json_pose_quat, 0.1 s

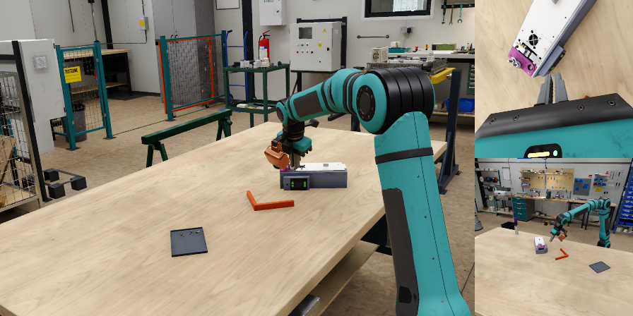R 584 -658 870, 11 -38 -92, -93 28 -23, 6. Base. Camera 75 720 1361, 45 -84 -30, -89 -45 -5
{"arm": {"position": [0.584, -0.658, 0.870], "rotation": [0.066, 0.569, -0.797, 0.192], "gripper": 0.006}, "base": [0.000, 0.000, 0.000]}

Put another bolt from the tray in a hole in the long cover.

{"arm": {"position": [0.569, -0.702, 0.873], "rotation": [0.111, 0.711, -0.659, 0.220], "gripper": 0.000}}
